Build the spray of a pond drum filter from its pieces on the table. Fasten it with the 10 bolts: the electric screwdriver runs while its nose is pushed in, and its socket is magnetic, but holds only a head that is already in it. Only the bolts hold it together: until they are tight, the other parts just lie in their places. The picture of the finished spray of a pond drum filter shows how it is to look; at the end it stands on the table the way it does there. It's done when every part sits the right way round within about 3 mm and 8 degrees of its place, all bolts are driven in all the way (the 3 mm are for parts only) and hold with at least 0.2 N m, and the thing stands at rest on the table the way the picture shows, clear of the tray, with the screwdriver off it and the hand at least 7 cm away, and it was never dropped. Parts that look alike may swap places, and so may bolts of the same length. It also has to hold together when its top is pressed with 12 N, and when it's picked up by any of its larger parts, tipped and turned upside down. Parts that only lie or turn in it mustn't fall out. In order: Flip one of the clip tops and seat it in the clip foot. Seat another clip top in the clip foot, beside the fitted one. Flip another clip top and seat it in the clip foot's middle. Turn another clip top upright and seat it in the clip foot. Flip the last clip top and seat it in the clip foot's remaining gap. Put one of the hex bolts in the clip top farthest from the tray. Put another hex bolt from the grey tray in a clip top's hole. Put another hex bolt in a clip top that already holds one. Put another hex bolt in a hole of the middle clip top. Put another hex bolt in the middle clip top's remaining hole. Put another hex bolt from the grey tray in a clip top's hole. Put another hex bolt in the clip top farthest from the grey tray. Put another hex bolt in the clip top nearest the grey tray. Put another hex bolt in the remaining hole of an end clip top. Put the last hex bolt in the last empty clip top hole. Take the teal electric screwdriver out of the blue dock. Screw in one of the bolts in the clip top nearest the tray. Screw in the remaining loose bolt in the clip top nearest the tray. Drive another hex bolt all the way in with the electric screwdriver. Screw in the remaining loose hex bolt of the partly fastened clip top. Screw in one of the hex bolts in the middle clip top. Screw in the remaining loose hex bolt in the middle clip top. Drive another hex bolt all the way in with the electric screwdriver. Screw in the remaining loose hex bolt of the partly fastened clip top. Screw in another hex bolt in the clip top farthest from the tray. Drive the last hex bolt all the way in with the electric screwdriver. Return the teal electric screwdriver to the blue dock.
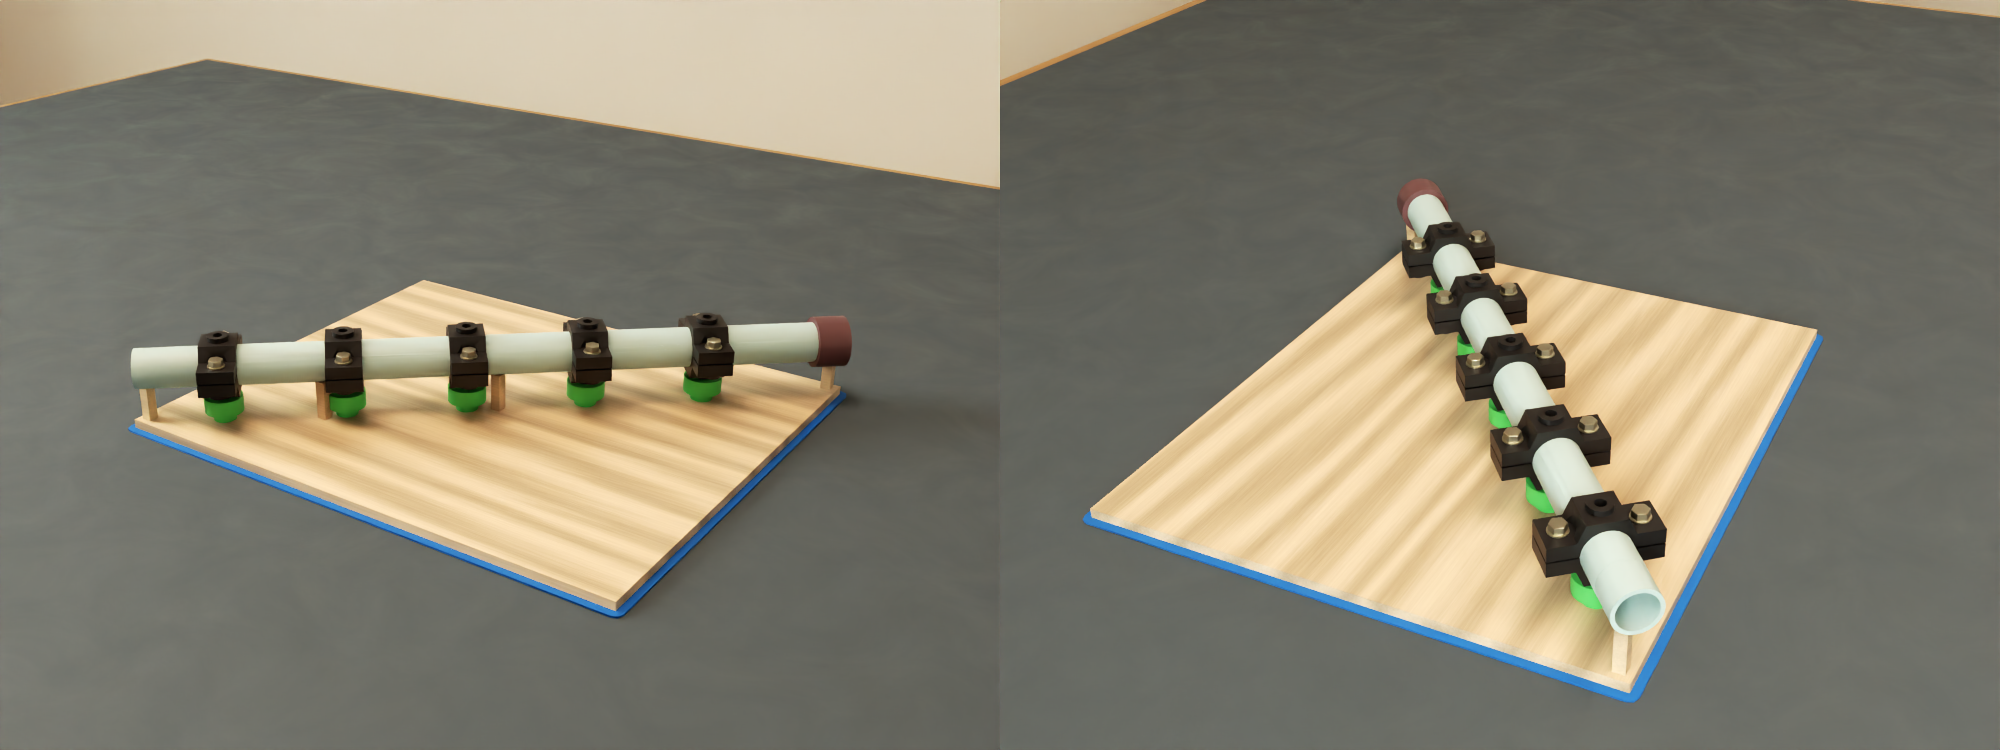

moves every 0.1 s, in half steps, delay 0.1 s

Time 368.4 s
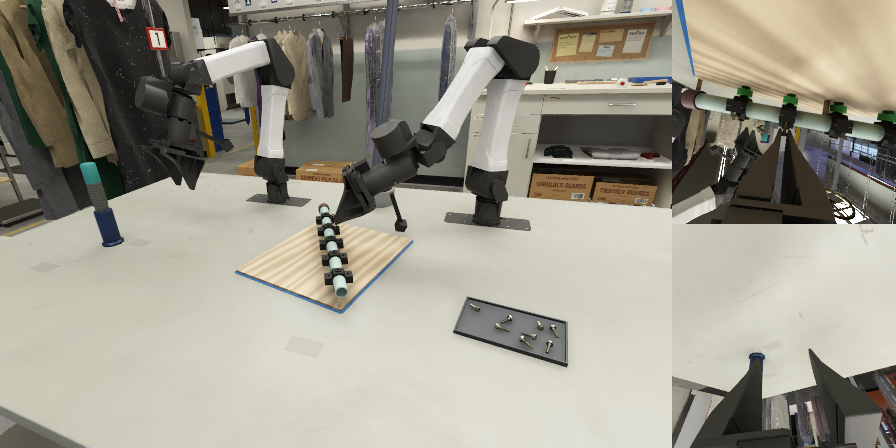C524 R403566464471589465577500436061 L497584433412547502501505400008

hold
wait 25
L502504499
L501504497
L499504498
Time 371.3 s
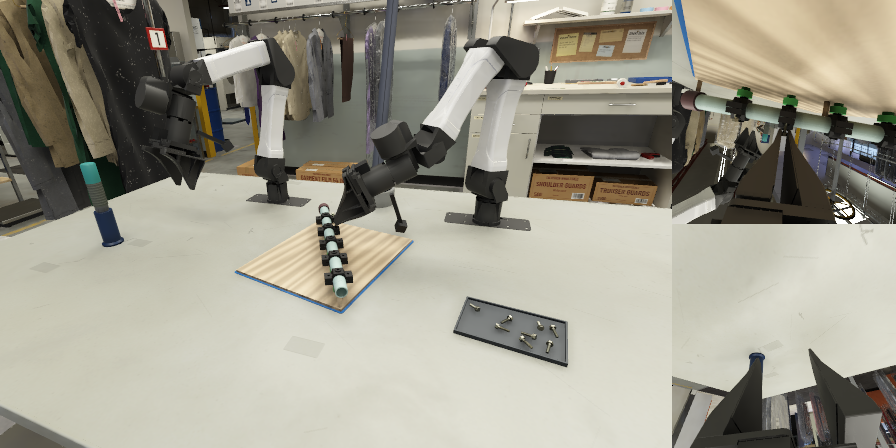C524 R403566464471589465577500436061 L497584433411546501501505400008

L498504496
L496502497500500500515
L497500499500500500504
hold
